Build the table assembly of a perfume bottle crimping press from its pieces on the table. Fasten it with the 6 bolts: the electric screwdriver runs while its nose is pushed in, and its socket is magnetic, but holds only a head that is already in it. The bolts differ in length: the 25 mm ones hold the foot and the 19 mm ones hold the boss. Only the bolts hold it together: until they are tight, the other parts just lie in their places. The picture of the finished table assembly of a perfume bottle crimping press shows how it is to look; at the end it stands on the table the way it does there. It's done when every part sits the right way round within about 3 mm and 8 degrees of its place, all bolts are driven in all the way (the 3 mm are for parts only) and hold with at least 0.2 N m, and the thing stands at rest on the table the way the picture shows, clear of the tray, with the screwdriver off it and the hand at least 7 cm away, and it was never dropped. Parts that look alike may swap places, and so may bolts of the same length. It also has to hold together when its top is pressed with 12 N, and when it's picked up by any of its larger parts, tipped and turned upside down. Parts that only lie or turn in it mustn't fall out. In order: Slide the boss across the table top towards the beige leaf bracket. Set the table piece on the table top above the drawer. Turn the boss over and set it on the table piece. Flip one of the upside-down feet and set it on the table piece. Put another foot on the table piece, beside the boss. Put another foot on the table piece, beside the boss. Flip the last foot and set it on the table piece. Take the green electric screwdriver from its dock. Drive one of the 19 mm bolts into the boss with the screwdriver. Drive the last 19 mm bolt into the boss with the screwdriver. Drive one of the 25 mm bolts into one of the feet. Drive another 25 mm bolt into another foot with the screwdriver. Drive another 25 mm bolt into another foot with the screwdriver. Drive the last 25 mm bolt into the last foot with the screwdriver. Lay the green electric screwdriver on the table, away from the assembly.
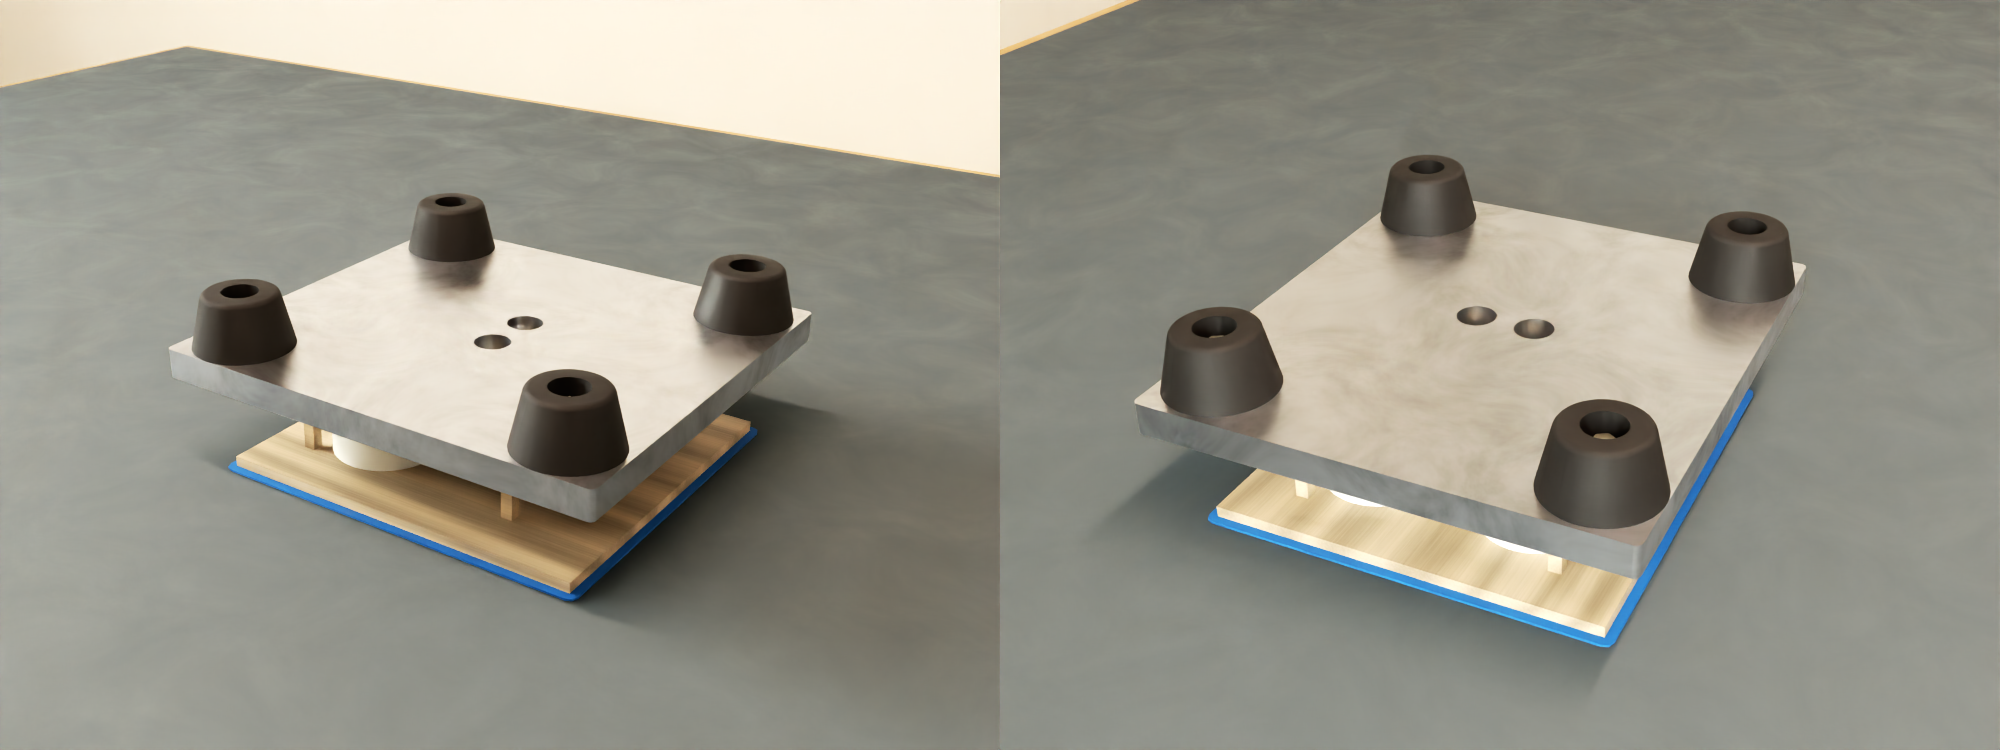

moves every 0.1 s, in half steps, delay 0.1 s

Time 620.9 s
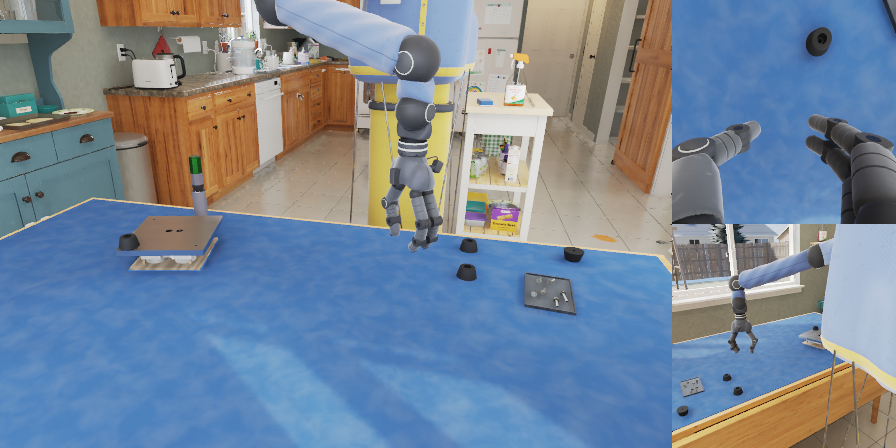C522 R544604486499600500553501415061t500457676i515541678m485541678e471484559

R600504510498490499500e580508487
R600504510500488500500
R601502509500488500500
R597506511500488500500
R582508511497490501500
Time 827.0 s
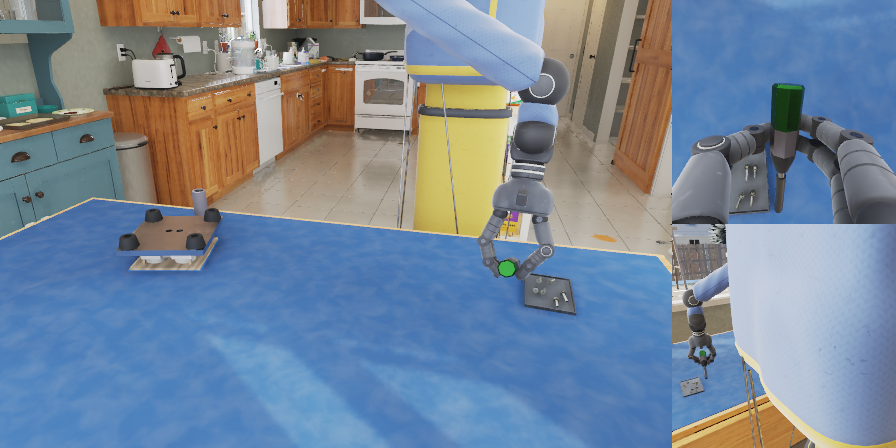C522 R586611459487595473411501545020t500479675i515521677m485521676e516470524

hold
hold
hold
hold
hold
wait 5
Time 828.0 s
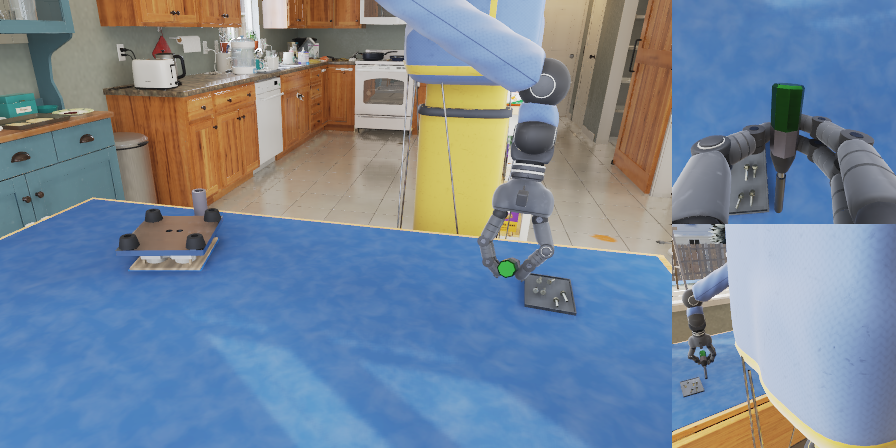C522 R586611458487596474411500546020t500479675i515521677m485521676e516470524

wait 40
R503480502
R503458502
R505456486
R506478460
R507502437
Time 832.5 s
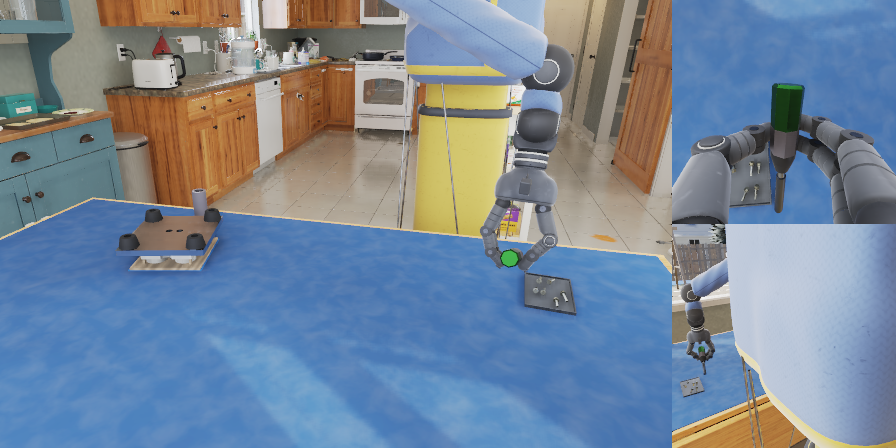C522 R586604455487595473411500545020t500479675i515521677m485521676e517466523

R508518421
R509528424
R509532434
R505532457
R502532482497498501500
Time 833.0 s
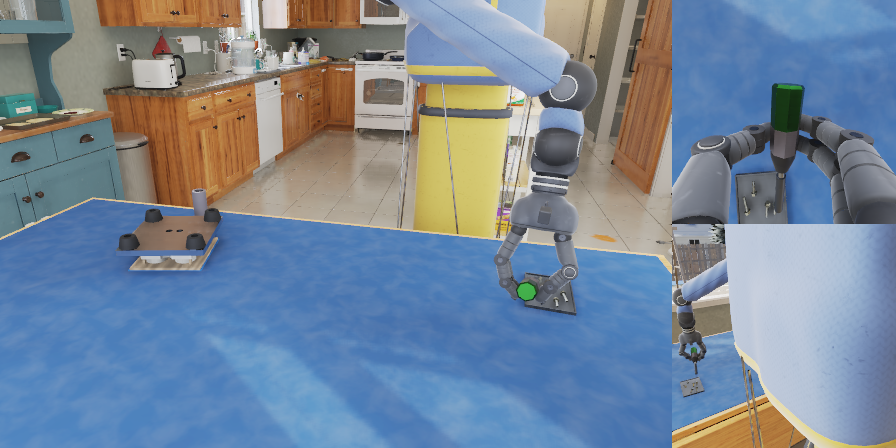C522 R588613436487596475411500546020t500479675i515520677m485521676e530475522

R499520497
R501508503
hold
hold
hold
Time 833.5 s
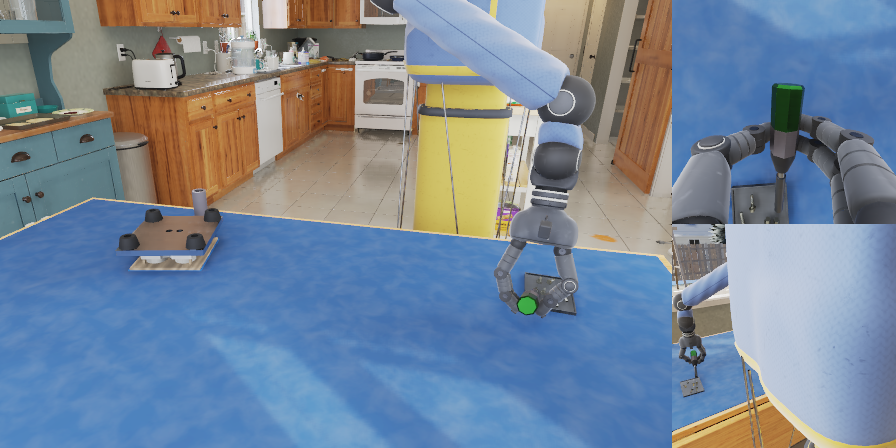C522 R588616436487595473411500545020t500479675i515520677m485521676e531477522

hold
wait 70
R503496507496498492500
R507498515489494480500
R505500521486490471500
R507502522486488468500
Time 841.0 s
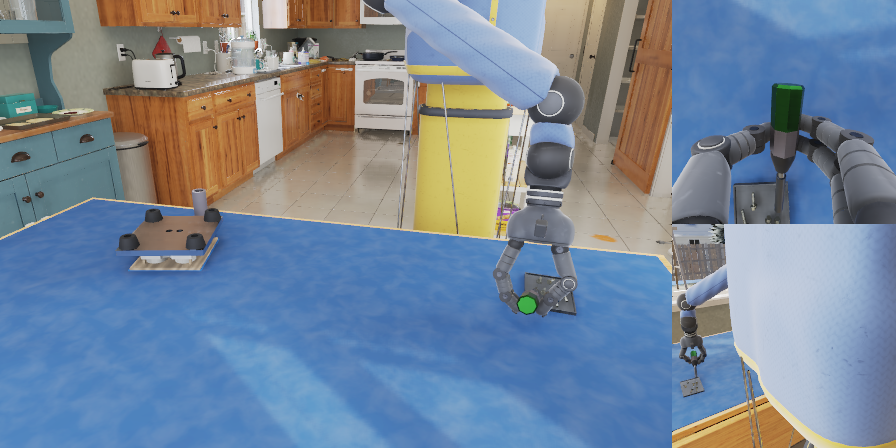C522 R589617437496595468410510542020t500479675i515520677m485521676e517477525

R507502522487490474500e411514526
R511502522490492479500
R512502518493496485500
R508500513
R506500509
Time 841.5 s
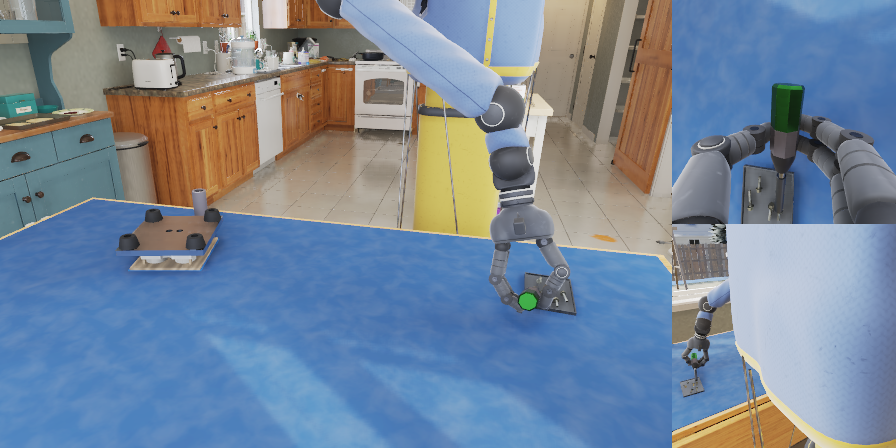C522 R592618442515590460411530535019t500479675i515520677m485521676e503480529

R506500509
R504502508
R504502508
R504502508
R504502508
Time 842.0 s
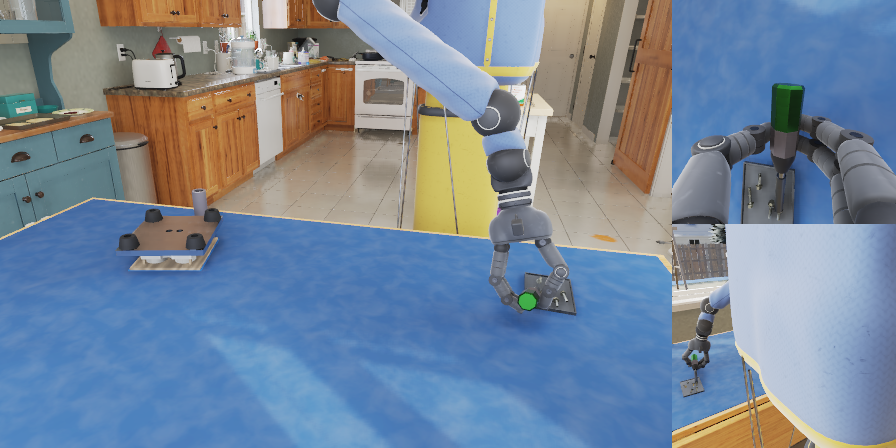C522 R592619443516590460411531535019t500479675i515520677m485521676e502481530

R504500508
R504500508
R504498505
R503498502
hold
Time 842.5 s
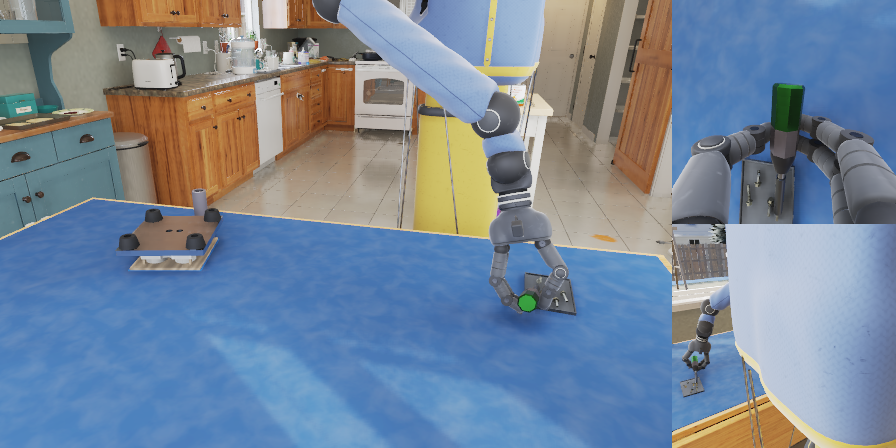C522 R593620444516590460411531535019t500479675i515521677m485521676e502482530

hold
hold
hold
hold
R502496501499500502500
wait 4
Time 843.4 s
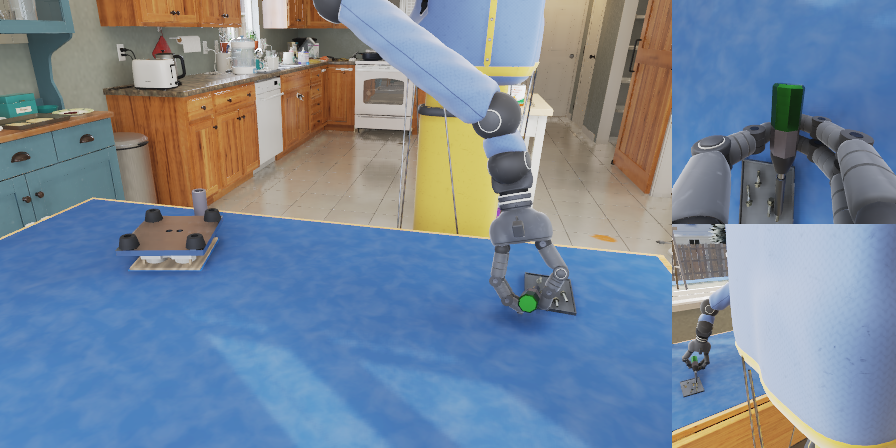C522 R593620444516590460411531535019t500479675i515521677m485521676e503482530

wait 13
R503498502500500500500
R503502502504500498500
R503504502507500497500
R502504501507500497500
R502506501505500496500
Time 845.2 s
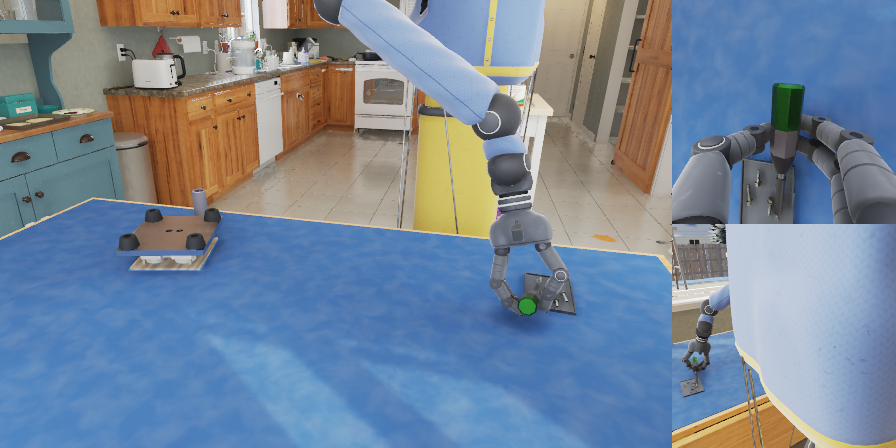C522 R593622445518592464412531536019t500479675i515521677m485521676e503483530

R500506500505500496500
R502504501508500496500
R503504502508500496500
R502504504507500497500
R502502504504500498500
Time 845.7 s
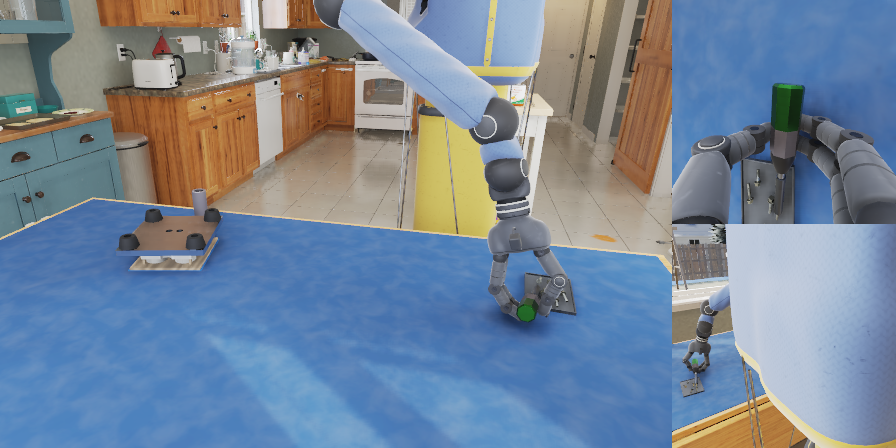C522 R593624445521593470413532538019t500479675i515521677m485521676e504485530

R502488504502500504500
R502470504499502512500
R504458505499504519500
R502456508502506528500
R490456518504508532500
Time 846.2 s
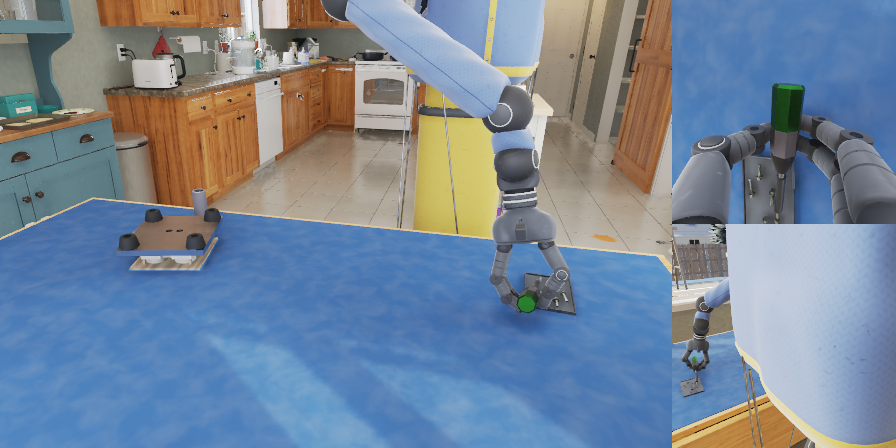C522 R593618446509595471411521540019t500479675i515520677m485521676e510478527

R473460532504510529500
R460466540503508527500
R462472542504506522500
R476480527504504515500
R491490513
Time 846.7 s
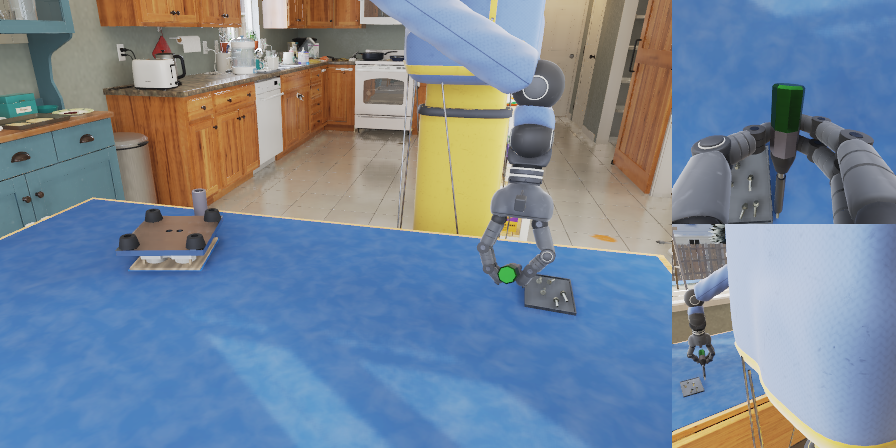C522 R584611455488596473411502546019t500479675i515520677m485521676e515470524

R501494503502502504500
hold
hold
hold
hold
hold
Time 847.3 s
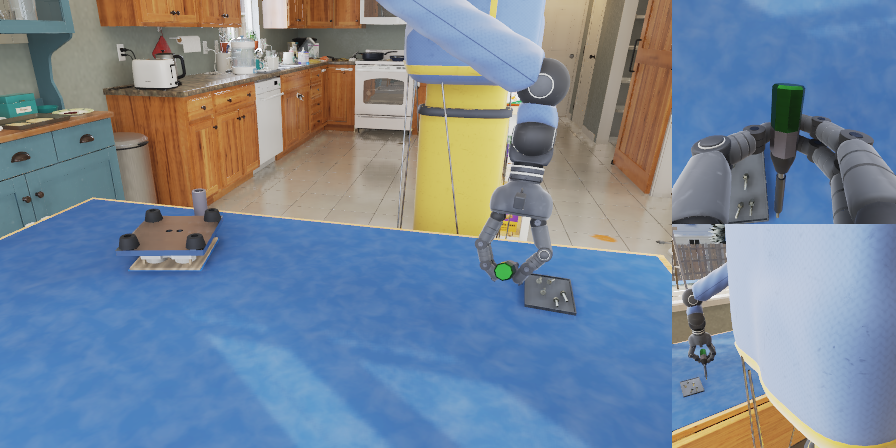C522 R583610455486596474412500547019t500479675i515520677m485521676e516470524

hold
hold
hold
hold
hold
hold
hold
hold
hold
hold
hold
Rm500479492
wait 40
B500499500
B500495500
B500488500
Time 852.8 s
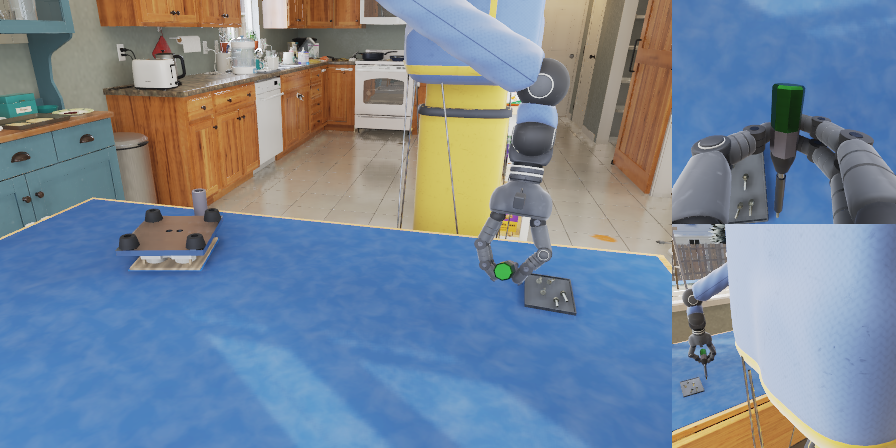C522 R583611455486596474412500547019t500479675i515520677m485520677e515470524

B499480500
B499472500
B499465499
B499459499
B499454499
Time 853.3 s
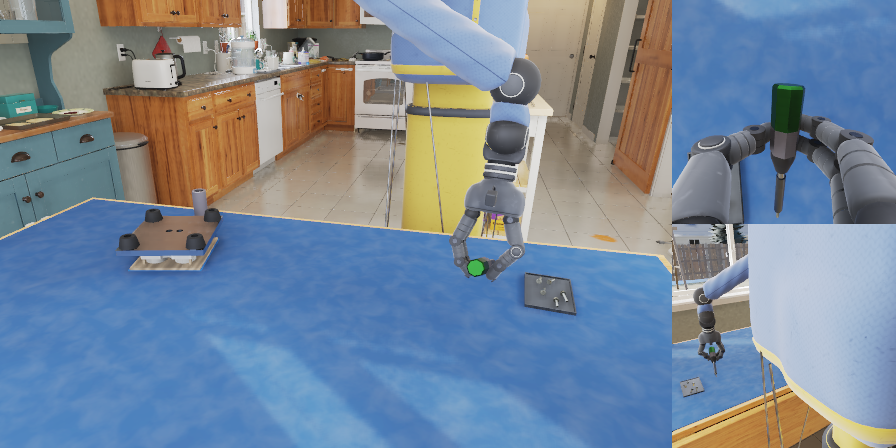C522 R567611460486596474412500547019t500479675i515520677m485520677e500470529

B499449499
B498445499
R501496503 B498442499
B498440499
B498439499
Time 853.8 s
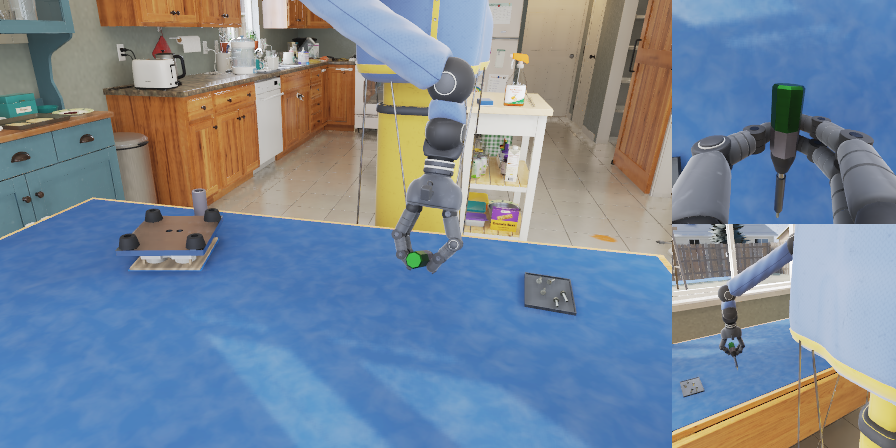C522 R538611468486596474412500547019t500479675i515520677m485520677e471470538

B498439499
B499441499
B499443499
B498445499
B498449499
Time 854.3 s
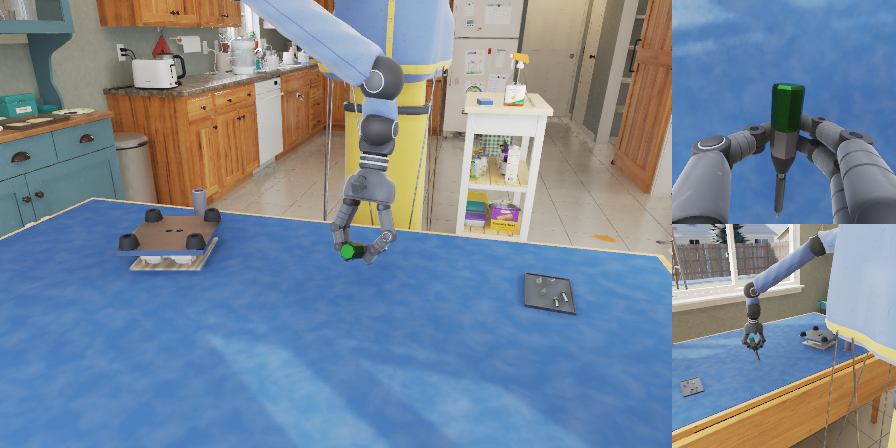C522 R507611478486596474412500548019t500479675i515520677m485520677e440470547

B499454499
B499460500
B499466500
B499473499
B500481499
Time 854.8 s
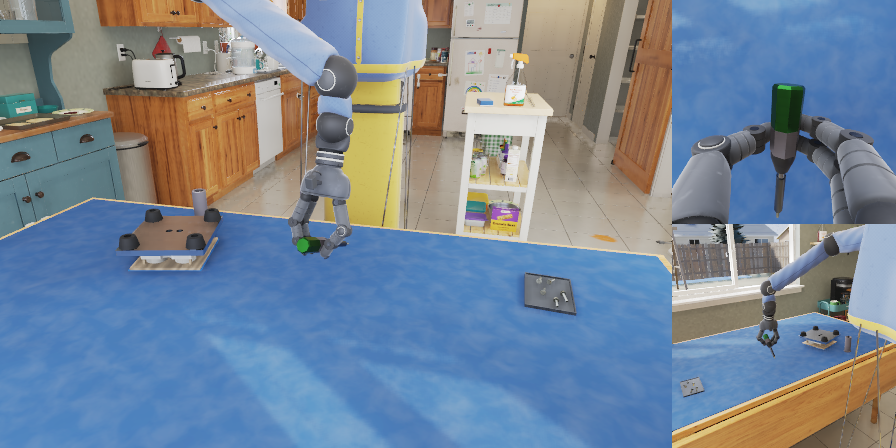C522 R487611484486596474412500548019t500479675i515520677m485520677e421470553

B500488500
hold
hold
hold
hold
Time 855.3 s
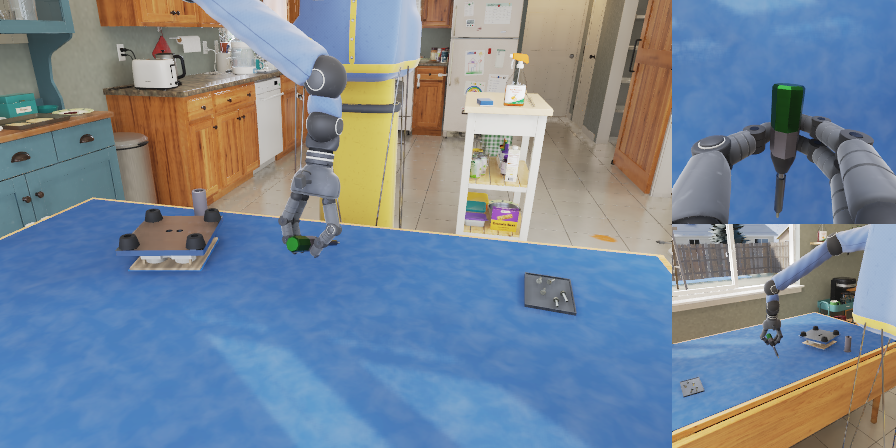C522 R484611484486596474412500548019t500479675i515520677m485520677e418470554

hold
hold
hold
Rt500525489
hold
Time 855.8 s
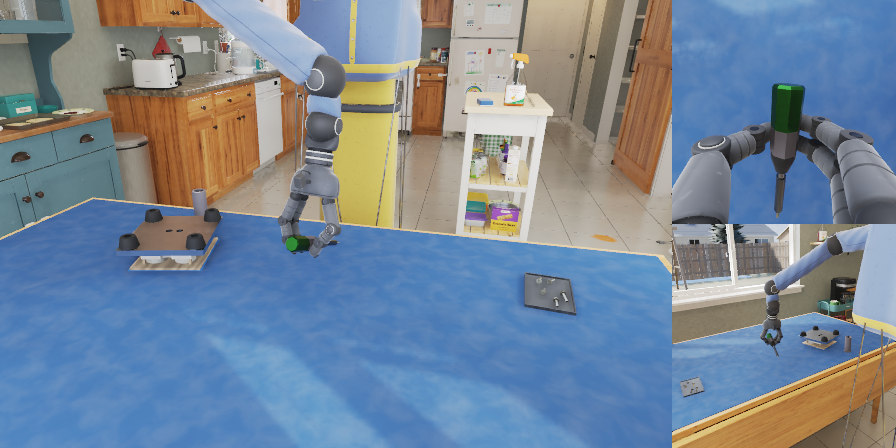C522 R484611484486596474412500548019t500479675i515520677m485520677e418470554

hold
Ri500479491
hold
hold
hold
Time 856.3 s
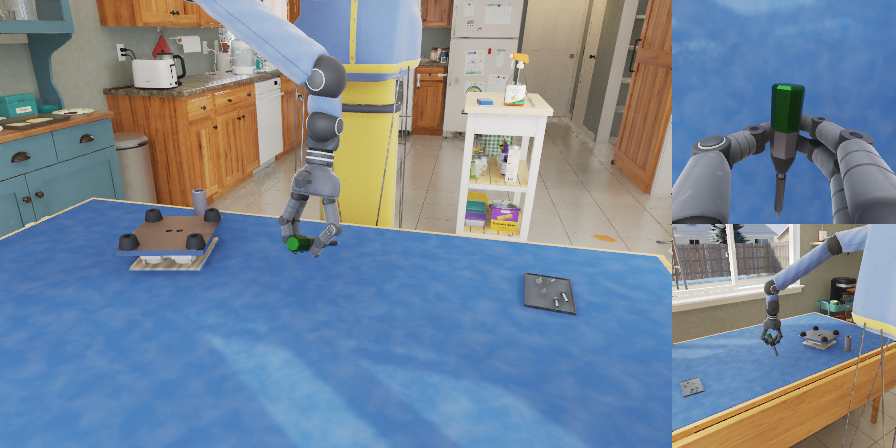C522 R484611484486596474412500548019t500479675i515520676m485520677e418470554

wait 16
Ri500480492
hold
hold
hold
hold
R502488501
R502462501
R502436501500502500500
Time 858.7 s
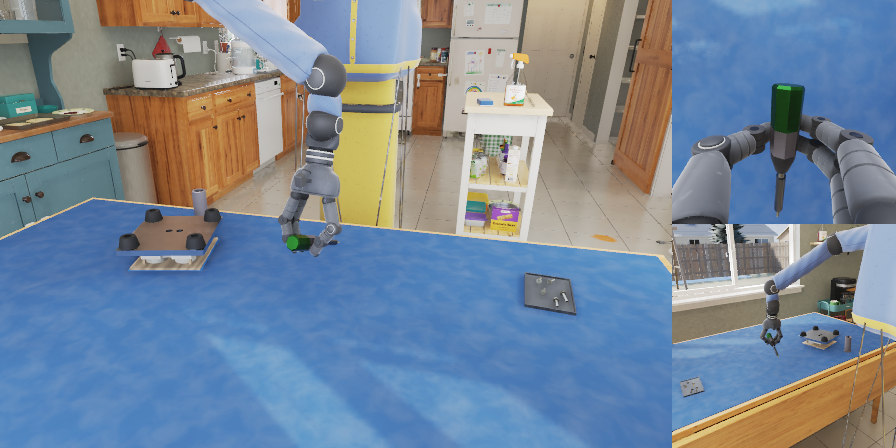C522 R484608484486596474412500548019t500479675i515520676m485520677e417468554

R499422502501506496500
R493428507501512491500
R484448509501524484500
R475472512501536477500
R469484510502542472500
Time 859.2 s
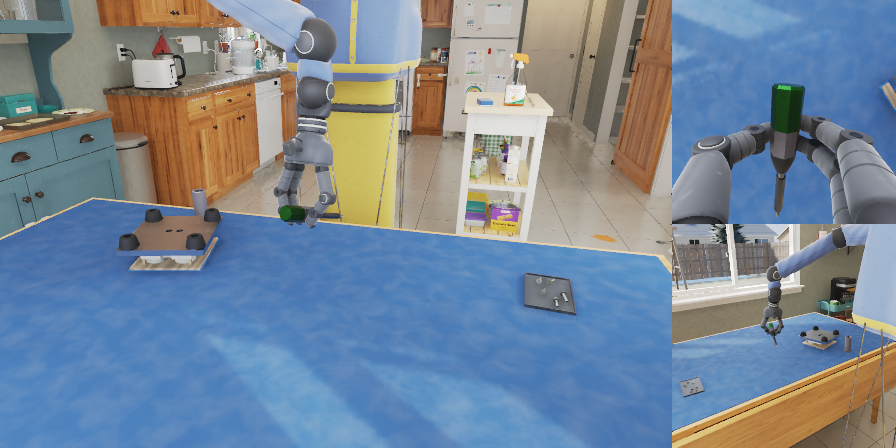C522 R481593486493597476422510562019t500479675i515520676m485520677e404462558

R469488510503544471500
R469490513503546471500
R471490514503546471500
R473490515506544470500
R471490514506544470500
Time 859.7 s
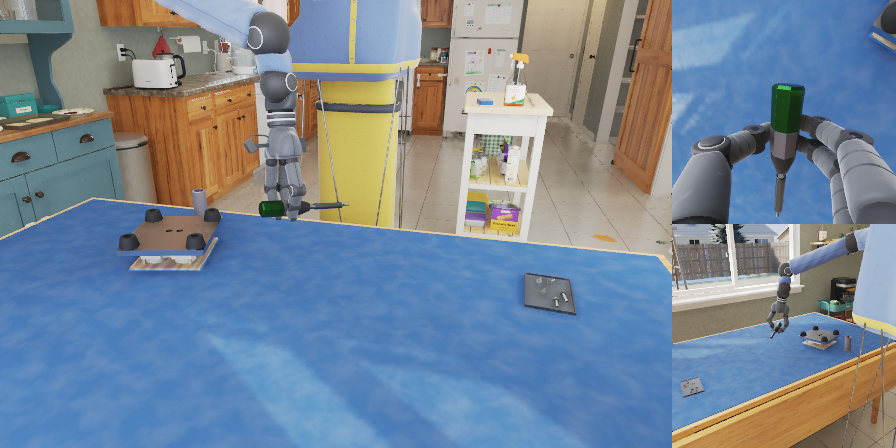C522 R472591489510597479460523589019t500479675i515520676m485520677e382470568

R471492514508544471500e432534546
R469492513508544471500
R469490513508544471500
R468490514509544472500
R471490514510544471500
